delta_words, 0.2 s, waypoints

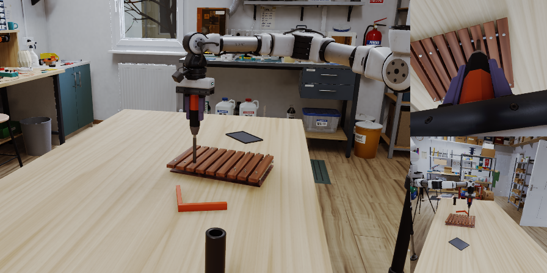R -28 293 1181, 0 100 -1, -92 0 38, 31. Base. Camera 494, 0 29 96, 100 -1 0

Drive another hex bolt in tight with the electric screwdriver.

R down 5 tipaway 0 close 31
